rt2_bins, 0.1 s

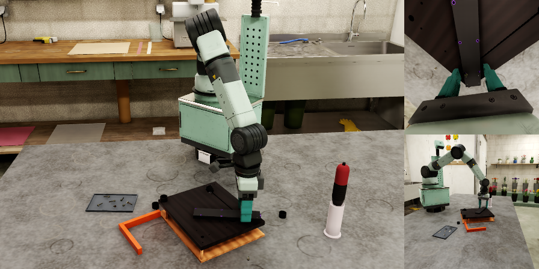R 355 355 73, 0 -1 -100, -77 -64 0, 54. Camera 1141 840 712, -71 -58 -40, -63 78 0

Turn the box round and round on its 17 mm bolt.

0 128 128 129 128 128 121 109
